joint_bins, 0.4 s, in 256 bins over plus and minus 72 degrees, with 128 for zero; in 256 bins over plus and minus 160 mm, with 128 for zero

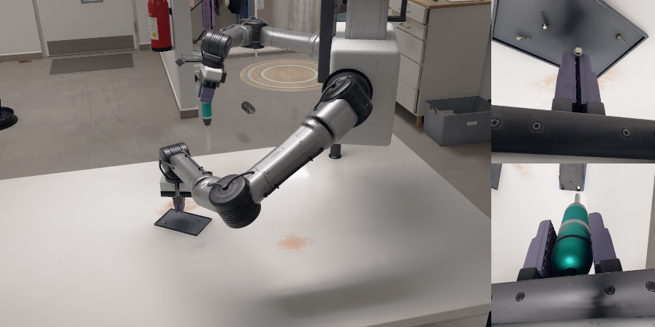R joints 90 30 -81 115 80 -91 -117, 480 -59 311, 25 10 -96, 36 -93 -1, 32. L joints 53 40 -69 98 65 -85 -32, 511 199 57, 1 -8 -100, 100 10 1, 2. Torso joints 322. Base. Camera 62 1578 948, 16 -87 -46, -99 -17 -2

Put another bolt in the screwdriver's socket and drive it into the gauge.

128 128 128 128 128 128 128 0 138 120 116 135 123 117 94 1 128 128 128 128
